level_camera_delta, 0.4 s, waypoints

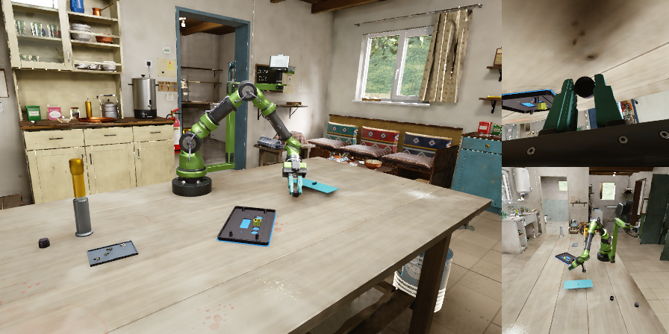R 192 391 1132, 0 72 -70, 100 0 0, 24. Camera 438, 1 25 97, 100 -3 0

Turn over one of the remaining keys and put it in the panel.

R468478450535503499476
